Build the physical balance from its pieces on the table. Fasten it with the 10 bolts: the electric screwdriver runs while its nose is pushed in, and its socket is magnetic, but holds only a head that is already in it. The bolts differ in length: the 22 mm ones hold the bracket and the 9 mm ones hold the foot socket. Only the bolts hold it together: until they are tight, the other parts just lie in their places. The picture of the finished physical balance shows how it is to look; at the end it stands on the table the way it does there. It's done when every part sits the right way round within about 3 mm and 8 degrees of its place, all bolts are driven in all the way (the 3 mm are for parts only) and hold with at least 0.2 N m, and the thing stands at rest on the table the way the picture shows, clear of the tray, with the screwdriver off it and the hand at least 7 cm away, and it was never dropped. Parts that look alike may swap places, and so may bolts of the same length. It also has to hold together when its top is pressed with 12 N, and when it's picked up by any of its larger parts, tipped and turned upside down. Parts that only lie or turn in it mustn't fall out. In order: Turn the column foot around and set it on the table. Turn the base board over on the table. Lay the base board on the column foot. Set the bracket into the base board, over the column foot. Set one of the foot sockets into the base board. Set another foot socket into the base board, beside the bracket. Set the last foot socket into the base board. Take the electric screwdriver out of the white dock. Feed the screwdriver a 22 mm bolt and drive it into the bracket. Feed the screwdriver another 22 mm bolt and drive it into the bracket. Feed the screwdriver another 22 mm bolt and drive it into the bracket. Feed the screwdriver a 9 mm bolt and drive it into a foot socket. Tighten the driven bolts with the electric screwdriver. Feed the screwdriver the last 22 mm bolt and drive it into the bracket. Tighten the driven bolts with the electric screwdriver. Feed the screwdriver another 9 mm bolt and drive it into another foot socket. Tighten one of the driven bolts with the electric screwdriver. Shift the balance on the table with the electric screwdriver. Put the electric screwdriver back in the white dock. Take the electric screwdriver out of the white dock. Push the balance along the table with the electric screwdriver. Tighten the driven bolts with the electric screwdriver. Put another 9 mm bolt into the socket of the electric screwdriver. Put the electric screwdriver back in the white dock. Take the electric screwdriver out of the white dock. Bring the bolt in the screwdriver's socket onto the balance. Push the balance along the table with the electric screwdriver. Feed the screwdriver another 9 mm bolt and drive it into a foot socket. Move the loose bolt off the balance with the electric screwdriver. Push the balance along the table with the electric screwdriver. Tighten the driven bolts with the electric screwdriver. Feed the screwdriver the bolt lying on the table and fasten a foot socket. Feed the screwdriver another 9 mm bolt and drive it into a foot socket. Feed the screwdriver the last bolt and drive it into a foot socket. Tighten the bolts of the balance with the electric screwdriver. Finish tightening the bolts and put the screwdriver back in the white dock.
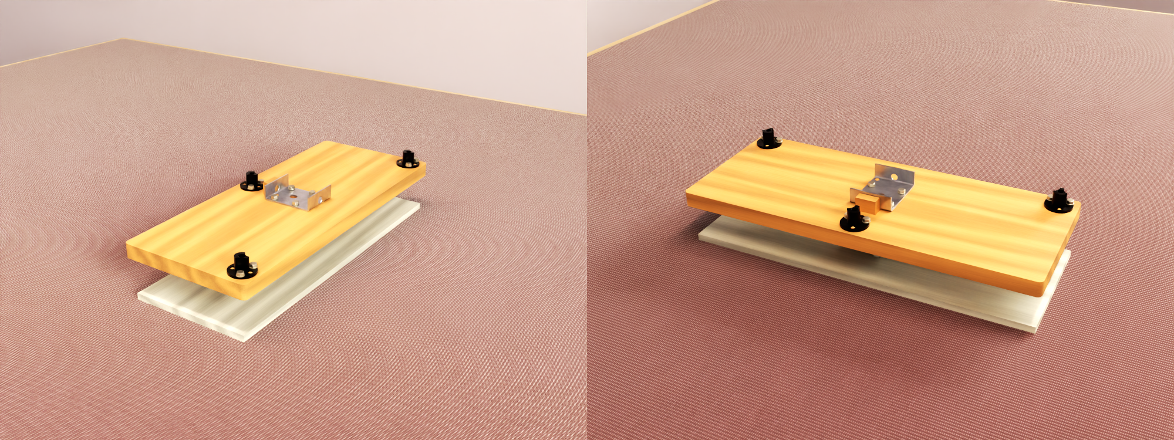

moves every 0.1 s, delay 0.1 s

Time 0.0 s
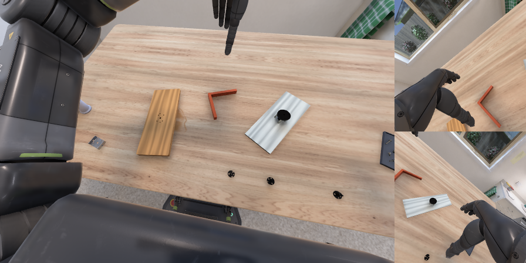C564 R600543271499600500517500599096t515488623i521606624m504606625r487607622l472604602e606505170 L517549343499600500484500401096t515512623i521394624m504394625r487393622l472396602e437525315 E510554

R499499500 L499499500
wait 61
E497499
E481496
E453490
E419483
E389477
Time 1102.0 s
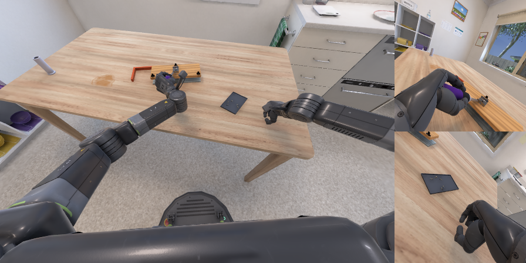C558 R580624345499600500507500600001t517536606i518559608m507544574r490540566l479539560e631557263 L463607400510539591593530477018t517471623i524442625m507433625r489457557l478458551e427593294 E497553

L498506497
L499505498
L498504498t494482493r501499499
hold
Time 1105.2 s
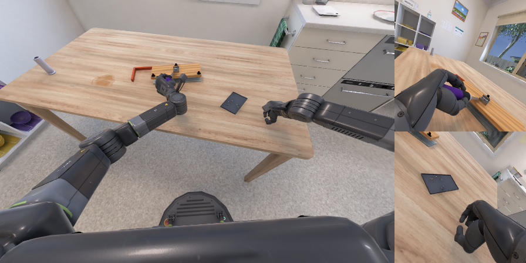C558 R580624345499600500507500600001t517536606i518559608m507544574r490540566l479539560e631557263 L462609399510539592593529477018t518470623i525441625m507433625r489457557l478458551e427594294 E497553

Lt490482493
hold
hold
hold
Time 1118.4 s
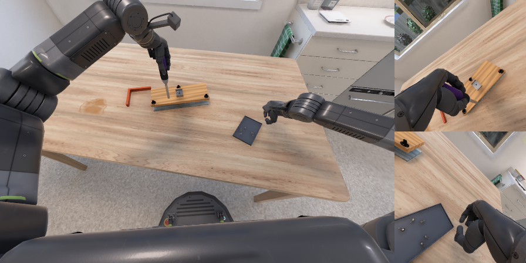C558 R584622350499600500506500600001t517536606i518559608m507544574r490540566l479539560e635554268 L472574375504600495486495401017t515472623i523444624m506434625r490456556l478458551e408548304 E497553

L514507523501524500500
L510507519501519499500
L507507513501514499500
L503506507501508500500
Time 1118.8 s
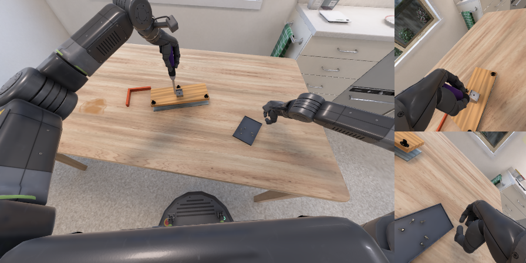C558 R583622350499600500506500600001t517536606i518559608m507544574r490540566l479539560e634554268 L478578386503600493453495412017t515472623i523444624m506434625r490456556l478458551e418550309 E497553

L501504502
L499502500
hold
hold
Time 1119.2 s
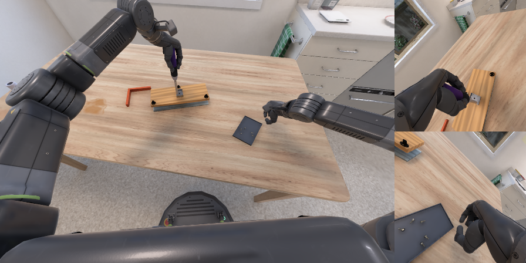C558 R583622350499600500506500600001t517536606i518559608m507544574r490540566l479539560e634554268 L479580387502600494449496414017t515472623i523444624m506434625r490456556l478458551e419551309 E497553

hold
hold
hold
hold
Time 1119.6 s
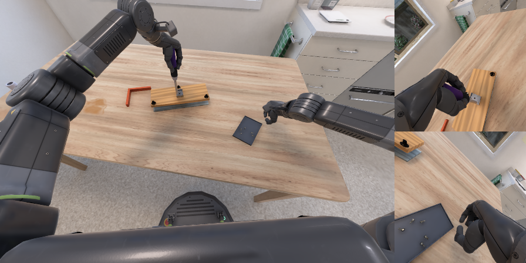C558 R583622350499600500506500600001t517536606i518559608m507544574r490540566l479539560e634554268 L479580387502600494449496414017t515472623i523444624m506434625r490456556l478458551e419551309 E497553

hold
hold
hold
hold
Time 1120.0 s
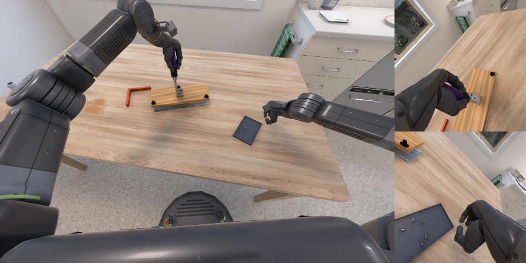C558 R583622350499600500506500600001t517536606i518559608m507544574r490540566l479539560e634554268 L479580387502600494449496414017t515472623i523444624m506434625r490456556l478458551e419551309 E497553

hold
hold
hold
hold
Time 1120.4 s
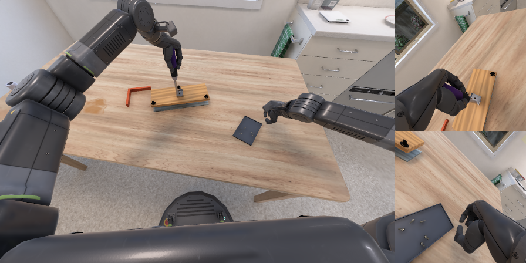C558 R583622350499600500506500600001t517536606i518559608m507544574r490540566l479539560e634554268 L479580387502600494449496414017t515472623i523444624m506434625r490456556l478458551e419551309 E497553

hold
hold
hold
hold
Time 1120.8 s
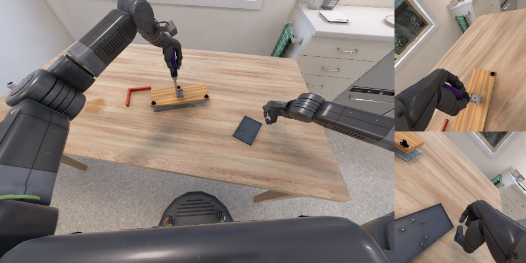C558 R583622350499600500506500600001t517536606i518559608m507544574r490540566l479539560e634554268 L479580387502600494449496414017t515472623i523444624m506434625r490456556l478458551e419551309 E497553

hold
hold
hold
hold
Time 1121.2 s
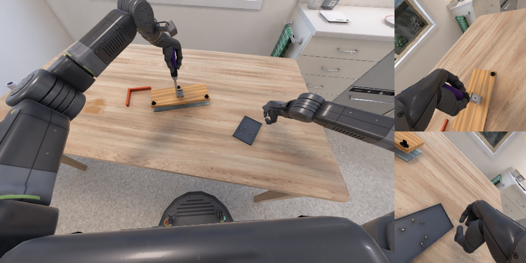C558 R583622350499600500506500600001t517536606i518559608m507544574r490540566l479539560e634554268 L479580387502600494449496414017t515472623i523444624m506434625r490456556l478458551e419551309 E497553

hold
hold
hold
hold
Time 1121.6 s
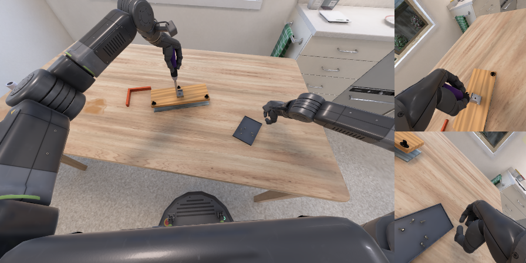C558 R583622350499600500506500600001t517536606i518559608m507544574r490540566l479539560e634554268 L479580387502600494449496414017t515472623i523444624m506434625r490456556l478458551e419551309 E497553

hold
hold
hold
hold
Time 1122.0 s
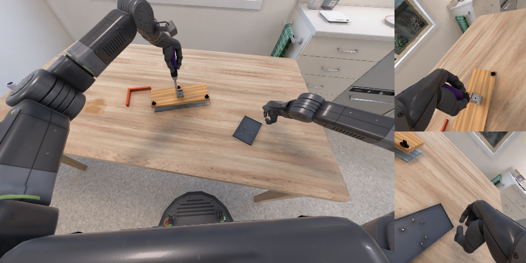C558 R583622350499600500506500600001t517536606i518559608m507544574r490540566l479539560e634554268 L479580387502600494449496414017t515472623i523444624m506434625r490456556l478458551e419551309 E497553

hold
hold
hold
hold
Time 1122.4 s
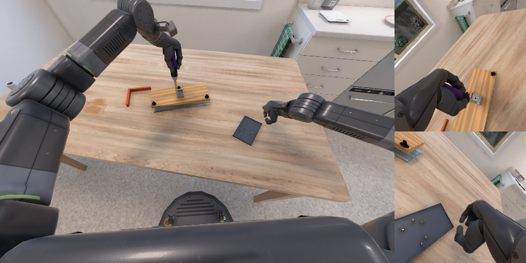C558 R583622350499600500506500600001t517536606i518559608m507544574r490540566l479539560e634554268 L479580387502600494449496414017t515472623i523444624m506434625r490456556l478458551e419551309 E497553

Lt501480494
hold
hold
hold
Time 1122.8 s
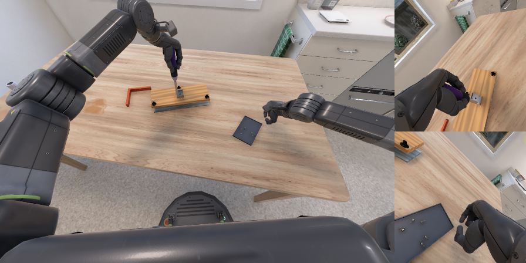C558 R583622350499600500506500600001t517536606i518559608m507544574r490540566l479539560e634554268 L479580387502600494449496414017t515472623i523444624m506434625r490456556l478458551e419551309 E497553

hold
hold
hold
hold
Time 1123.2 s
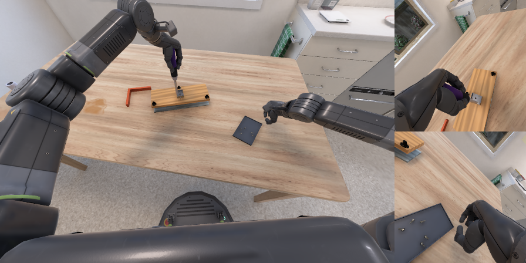C558 R583622350499600500506500600001t517536606i518559608m507544574r490540566l479539560e634554268 L479580387502600494449496414017t515472623i523444624m506434625r490456556l478458551e419551309 E497553

hold
hold
hold
hold
